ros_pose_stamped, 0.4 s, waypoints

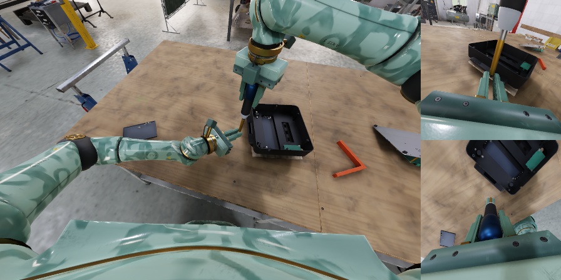R 489 -96 249, -1 0 -100, -61 -79 0, 35. L 481 -87 84, 55 -80 -25, -83 -56 0, 10. Base. Head 3 58. Camera 161 3 537, 53 2 -85, 5 -100 0
right_pose: {position: {x: 0.4885, y: -0.0965, z: 0.2494}, orientation: {x: 0.946, y: -0.324, z: -0.005, w: 0.001}}
right_gripper: {position: 0.0346}
left_pose: {position: {x: 0.4810, y: -0.0871, z: 0.0840}, orientation: {x: 0.697, y: -0.371, z: 0.544, w: 0.286}}
left_gripper: {position: 0.0101}
base: {forward: 0.0000, left: 0.0000, turn_left: 0.000}
head: {pan: 0.046, tilt: 1.011}

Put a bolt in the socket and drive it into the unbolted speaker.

right_pose: {position: {x: 0.4885, y: -0.0963, z: 0.2507}, orientation: {x: 0.946, y: -0.324, z: -0.006, w: 0.001}}
right_gripper: {position: 0.0253}
left_pose: {position: {x: 0.4810, y: -0.0868, z: 0.0828}, orientation: {x: 0.699, y: -0.368, z: 0.544, w: 0.283}}
left_gripper: {position: 0.0128}
base: {forward: 0.0000, left: 0.0002, turn_left: 0.000}
